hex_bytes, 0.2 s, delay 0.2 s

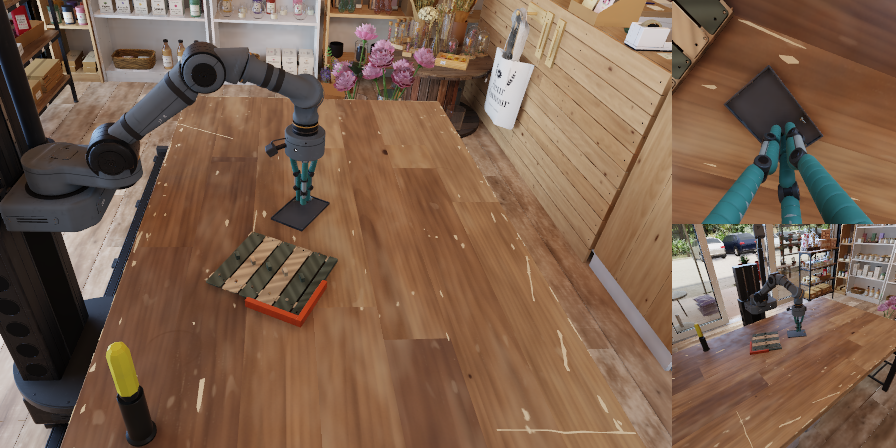R -40 767 1134, 0 100 0, -91 0 41, 9. Base. Camera 802, 4 60 80, 100 -6 0

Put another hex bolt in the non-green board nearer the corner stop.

80D8017DA8018007E6F0C800800800
